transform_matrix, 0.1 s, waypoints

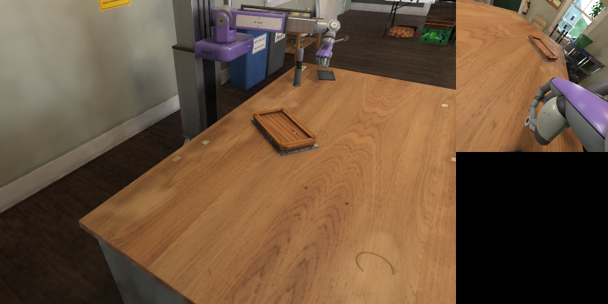R 630 164 89, 10 0 -99, -4 -100 -1, 0, tips 18 43 102, 20 54 102, 7 33 70, -8 29 64, -17 31 57. Base. Camera 1141 -1509 698, -48 66 -58, 82 57 -2
matrix: 0.994 -0.043 0.101 0.630 -0.043 -0.999 0.001 0.164 0.100 -0.006 -0.995 0.089; gripper: 0.000; thumb: 0.018 0.043 0.102; index: 0.020 0.054 0.102; middle: 0.007 0.033 0.070; ring: -0.008 0.029 0.064; little: -0.017 0.031 0.057
base: 0.000 0.000 0.000

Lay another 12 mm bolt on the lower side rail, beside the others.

matrix: 0.995 -0.008 0.103 0.647 -0.009 -1.000 0.000 0.023 0.103 -0.001 -0.995 0.097; gripper: 0.001; thumb: 0.018 0.045 0.101; index: 0.021 0.051 0.100; middle: 0.007 0.032 0.070; ring: -0.008 0.029 0.063
base: -0.001 0.000 0.000
